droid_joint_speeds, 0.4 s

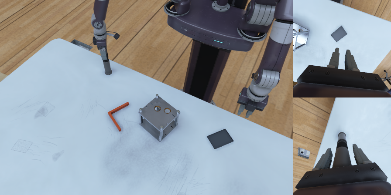R joints 54 46 34 80 0 18 0, 302 -514 925, 1 -1 -100, 81 59 0, 66. L joints 17 16 42 93 0 28 -13, 403 293 1050, 0 0 -100, -7 100 0, 22. Torso joints 867. Base. Camera 1037 190 1863, -50 -29 -81, -49 87 0

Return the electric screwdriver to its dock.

[0.01, -0.06, 0.00, 0.04, 0.00, 0.02, -0.01, 0.30, 0.00, 0.00, 0.00, 0.00, 0.00, 0.00, 0.00, 0.77, 0.000, 0.000, 0.000, 0.000]
